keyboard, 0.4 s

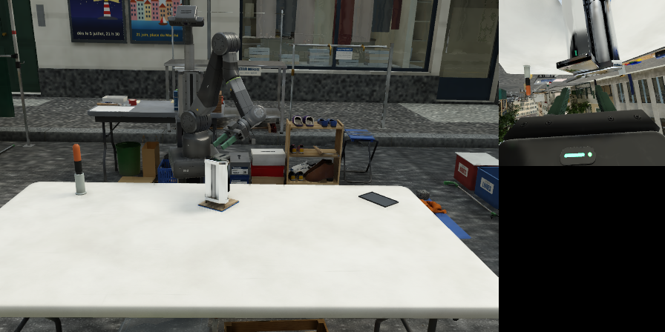R -113 508 1841, -68 47 -56, 62 -5 -79, 50. Base. Camera 1518, 1 31 95, 100 -2 0

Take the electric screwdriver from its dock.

> a55 r21 w5 k4 e12 l7
